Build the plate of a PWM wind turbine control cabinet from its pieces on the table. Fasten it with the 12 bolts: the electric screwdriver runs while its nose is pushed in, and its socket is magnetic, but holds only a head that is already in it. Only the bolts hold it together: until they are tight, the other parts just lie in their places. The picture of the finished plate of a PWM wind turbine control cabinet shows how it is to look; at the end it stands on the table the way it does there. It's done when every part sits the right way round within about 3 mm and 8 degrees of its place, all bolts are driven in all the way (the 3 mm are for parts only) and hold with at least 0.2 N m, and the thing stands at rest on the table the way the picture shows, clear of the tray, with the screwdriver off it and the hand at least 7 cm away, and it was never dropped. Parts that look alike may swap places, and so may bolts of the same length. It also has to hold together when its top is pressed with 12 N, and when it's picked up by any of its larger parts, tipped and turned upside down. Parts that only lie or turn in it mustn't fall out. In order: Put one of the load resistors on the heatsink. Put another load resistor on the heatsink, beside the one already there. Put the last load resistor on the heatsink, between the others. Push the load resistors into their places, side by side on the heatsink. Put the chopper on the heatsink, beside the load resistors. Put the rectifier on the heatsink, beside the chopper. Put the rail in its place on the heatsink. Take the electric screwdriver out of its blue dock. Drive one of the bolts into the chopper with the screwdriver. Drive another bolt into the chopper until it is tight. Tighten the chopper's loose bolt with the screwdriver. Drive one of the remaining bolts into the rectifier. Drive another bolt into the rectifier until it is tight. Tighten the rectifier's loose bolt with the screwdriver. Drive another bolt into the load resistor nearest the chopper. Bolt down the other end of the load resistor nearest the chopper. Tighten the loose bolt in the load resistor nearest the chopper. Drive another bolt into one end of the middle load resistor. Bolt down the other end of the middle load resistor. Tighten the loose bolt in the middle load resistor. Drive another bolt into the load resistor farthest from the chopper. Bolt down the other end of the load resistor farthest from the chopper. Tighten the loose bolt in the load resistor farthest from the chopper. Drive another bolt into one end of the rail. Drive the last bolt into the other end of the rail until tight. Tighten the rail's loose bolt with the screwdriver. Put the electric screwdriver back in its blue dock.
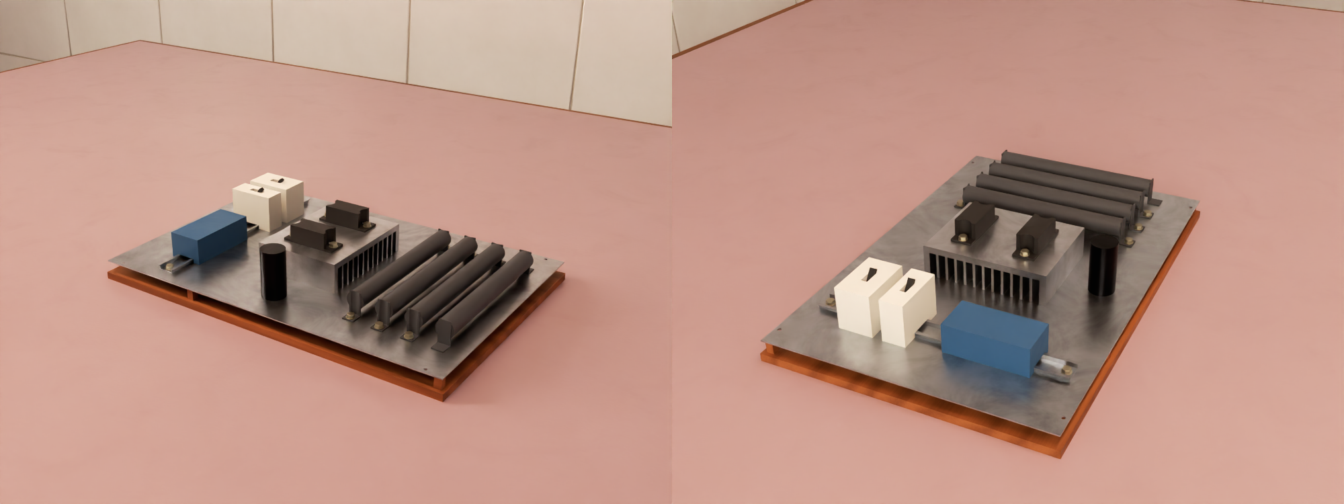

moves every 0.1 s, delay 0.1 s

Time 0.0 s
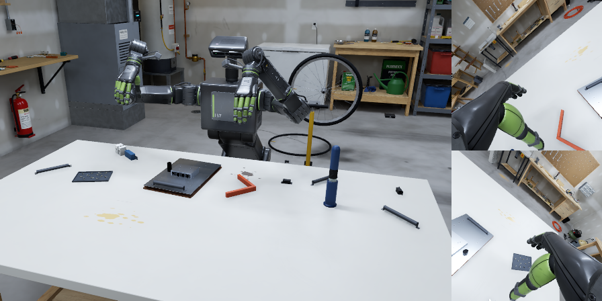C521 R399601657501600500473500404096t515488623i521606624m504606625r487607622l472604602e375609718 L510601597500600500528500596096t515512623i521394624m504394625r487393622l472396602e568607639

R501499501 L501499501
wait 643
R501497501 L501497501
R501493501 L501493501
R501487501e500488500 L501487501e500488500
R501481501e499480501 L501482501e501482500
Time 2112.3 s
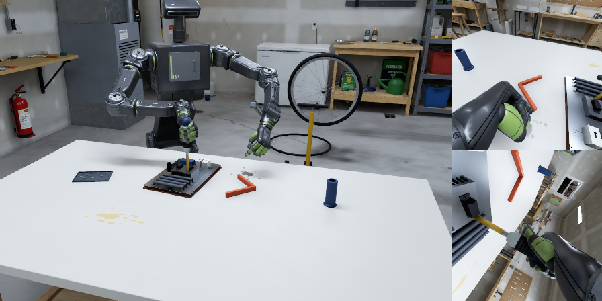C521 R450634615455528415589508456000t565597577i521531575m505528563r489528561l473538570e376611676 L519656640437577491474490596000t521456580i517453624m506456574r490460566l478462560e547594741

hold
hold
hold
hold
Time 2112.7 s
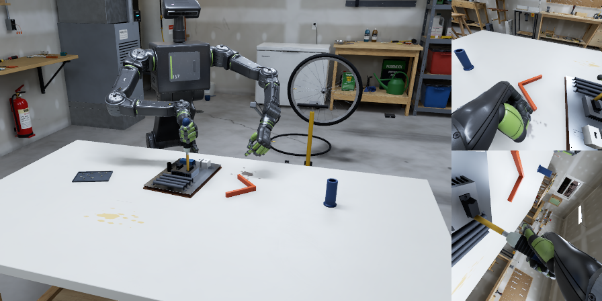C521 R450634615455528415589508456000t565597577i521531575m505528563r489528561l473538570e376611676 L519656640437577491474490596000t521456580i517453624m506456574r490460566l478462560e547594741

hold
hold
hold
hold
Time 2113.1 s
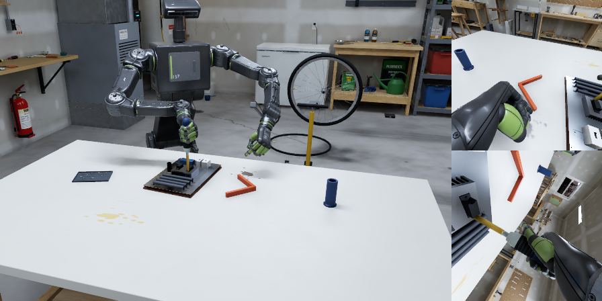C521 R450634615455528415589508456000t565597577i521531575m505528563r489528561l473538570e376611676 L519656640437577491474490596000t521456580i517453624m506456574r490460566l478462560e547594741

hold
hold
hold
hold
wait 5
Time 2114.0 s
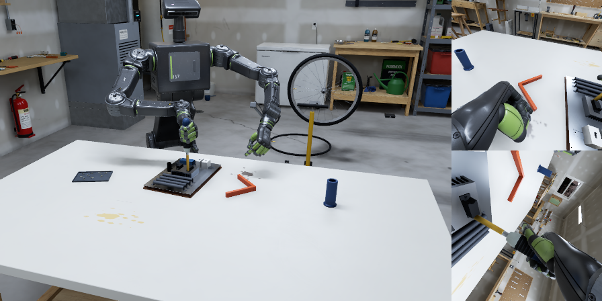C521 R450634615455528415589508456000t565597577i521531575m505528563r489528561l473538570e376611676 L519656640437577491474490596000t521456580i517453624m506456574r490460566l478462560e547594741

hold
R499500501
R499497502
R499495502
R500495502
R500493502
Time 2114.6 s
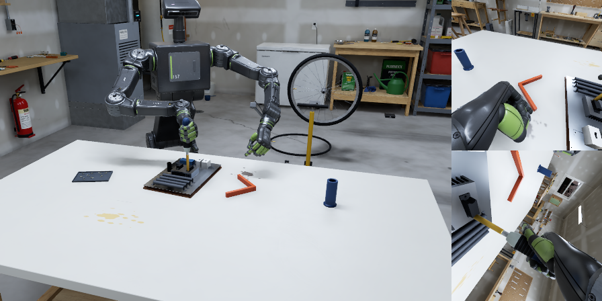C521 R450634615455528415589509456000t565597577i521531575m505528563r489528561l473538570e376611676 L519656640437577491474489596000t521456580i517453624m506456574r490460566l478462560e547594741

R500492502
R500488501e501493496
R500485501
R500486501
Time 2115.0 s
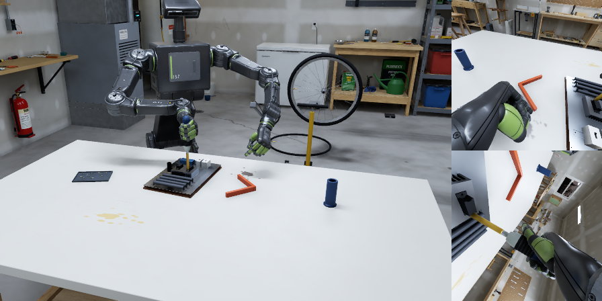C521 R450631615455527415589509456000t565597577i521531575m505528563r489528561l473538570e376609676 L519656640437577491474490596000t521456580i517453624m506456574r490460566l478462560e547594741

R500493501
hold
hold
hold
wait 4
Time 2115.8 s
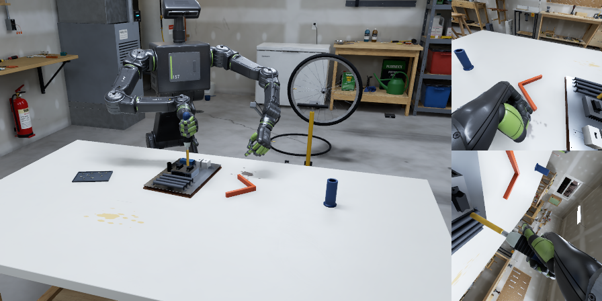C521 R450628615455527415589509456000t565597577i521531575m505528563r489528561l473538570e376608675 L519656640437577491474490596000t521456580i517453624m506456574r490460566l478462560e547594741

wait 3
R497494502501502499500
R494489503501505499500
R491488504500508500500
R488490505500512500500
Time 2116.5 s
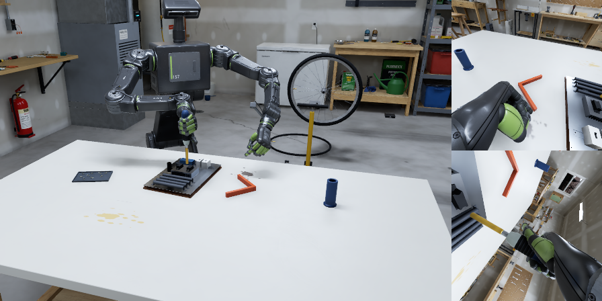C521 R448625616451528417587508451000t565597577i521531575m505528563r489528561l473538570e376608675 L519656640437577491474490596000t521456580i517453624m506456574r490460566l478462560e547594741

R486493506500515500500
R485495506500516500500
R486497506500515500500
R487497505500514500500
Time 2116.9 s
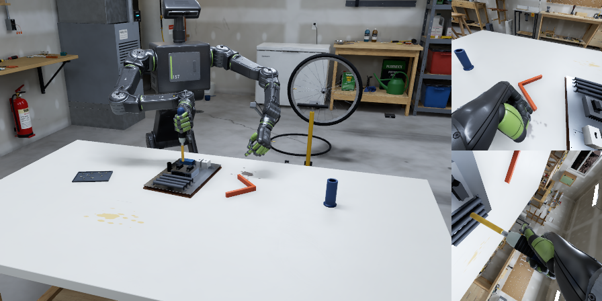C521 R442623619435527429575508434000t565597577i521531575m505528563r489528561l473538570e380608674 L519656640437577491474490596000t521456580i517453624m506456574r490460566l478462560e547594741

R489498505501511500500
R492498504501509500500
R495499502500506499500
hold
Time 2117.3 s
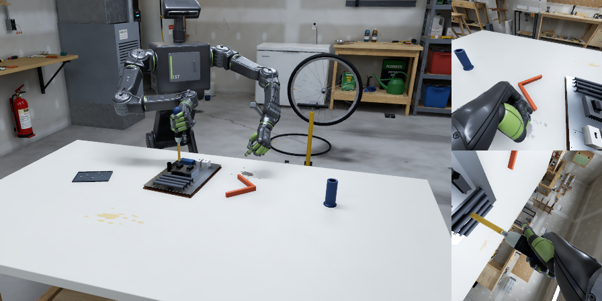C521 R437623620424527441563509423000t565597577i521531575m505528563r489528561l473538570e384609675 L519656640437577491474490596000t521456580i517453624m506456574r490460566l478462560e547594741

hold
hold
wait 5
B499497496
B496487485
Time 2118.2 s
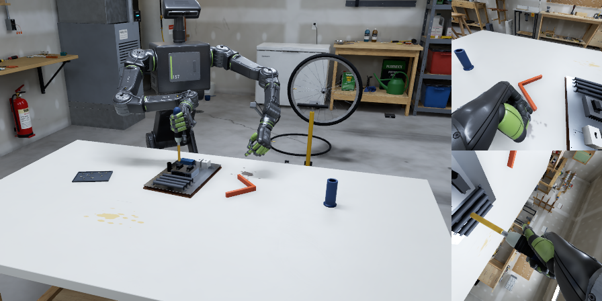C521 R437623620424527441563508423000t565597577i521531575m505528563r489528561l473538570e385609675 L519656640437577491474490596000t521456580i517453624m506456574r490460566l478462560e547594741

B491473469
B486460454
B482451443
B480446436
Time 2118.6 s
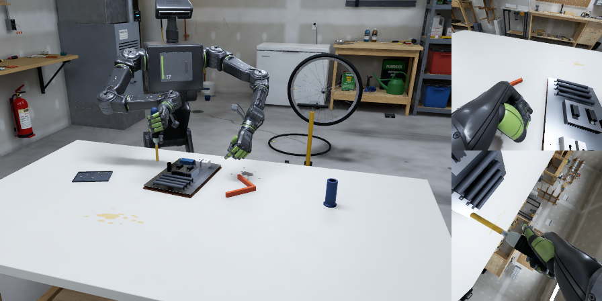C521 R407623620418527450554509416000t565597577i521531575m505528563r489528561l473538570e365609679 L491656631436577498484489598000t521456580i517453624m506456574r490460566l478462560e533594731

B480445436
B481449440
R505497502 B484456448
B488467460
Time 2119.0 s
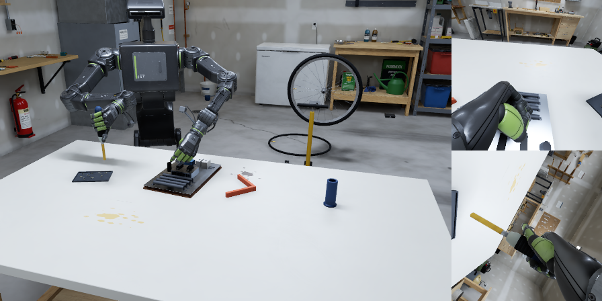C521 R352623627410528466538508408000t565597577i521531575m505528563r489528561l473538570e323609693 L436655622437577510503489599000t521456580i517453624m506456574r490460566l478462560e498594713

B493480476
B497492491
hold
hold
